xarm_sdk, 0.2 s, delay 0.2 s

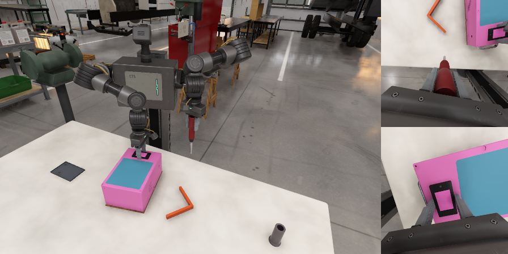R 465 59 146, 0 -1 -100, 99 -12 1, 48. L 439 308 312, -1 0 -100, -50 -86 0, 35. Base. Camera 1293 345 838, -85 -4 -53, -8 100 4
right.set_servo_cartesian([465.4, 59.1, 145.8, 179.7, 0.5, 83.3])
right.set_gripper_position(370)
left.set_servo_cartesian([438.8, 307.5, 312.3, 179.8, 0.5, -30.2])
left.set_gripper_position(268)
base.move(0.0, 0.0, 0.0)

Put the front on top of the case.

right.set_servo_cartesian([465.6, 59.4, 144.6, 179.7, 0.4, 83.3])
right.set_gripper_position(486)
left.set_servo_cartesian([438.6, 307.2, 313.4, 179.8, 0.5, -30.2])
left.set_gripper_position(171)
